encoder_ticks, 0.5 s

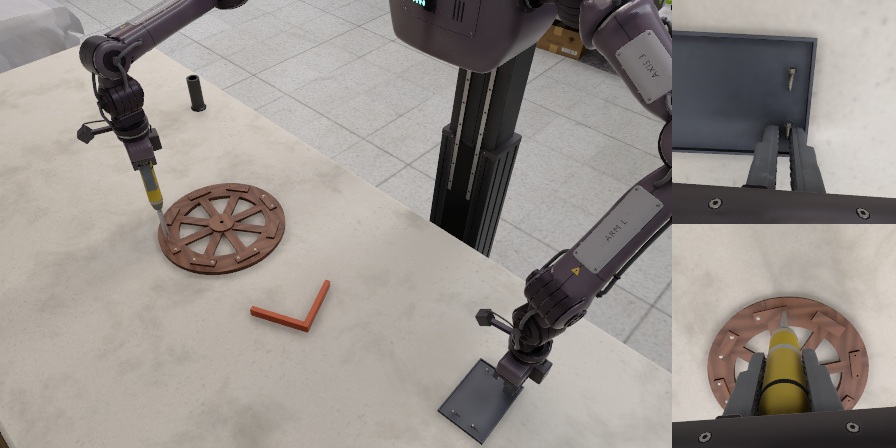R joints 69 36 -75 39 -78 -12 107, 591 -379 961, -1 0 -100, -31 -95 0, 29. L joints 51 63 -107 80 -35 -9 16, 343 414 775, 0 0 -100, -100 -1 0, 9. Torso joints 895. Base. Camera 950 569 1739, -50 -51 -70, -71 70 -1
2830,2457,1196,2490,1161,1909,3270,29,2624,2760,828,2953,1651,1951,2232,9,895,0,0,2048

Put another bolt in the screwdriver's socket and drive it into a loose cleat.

2824,2448,1193,2472,1174,1910,3260,0,2624,2757,828,2950,1650,1952,2232,0,895,0,0,2048
